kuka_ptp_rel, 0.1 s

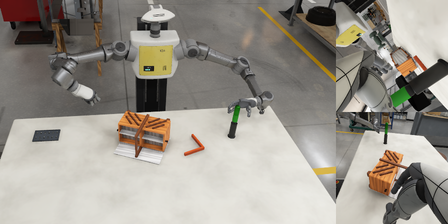R joints 55 81 -28 94 129 -98 -22, 524 -398 294, -41 7 -91, 38 92 -10, 12, tips 16 31 122, 18 71 124, 7 47 80, -11 43 71. L joints -3 72 -14 78 -17 82 -20, 506 471 139, 79 -61 -6, 61 79 5, 104, tips 9 10 133, 25 -112 135, 7 -113 136, -12 -113 132. Torso joints 635. Base. Camera 2007 -248 1333, -78 15 -60, 15 99 5

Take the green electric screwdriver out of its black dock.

R: GRIP(11.4)
L: PTP_REL {A1 0.83, A2 -0.41, A3 -0.57, A4 -0.30, A5 -0.31, A6 -0.25, A7 0.14}
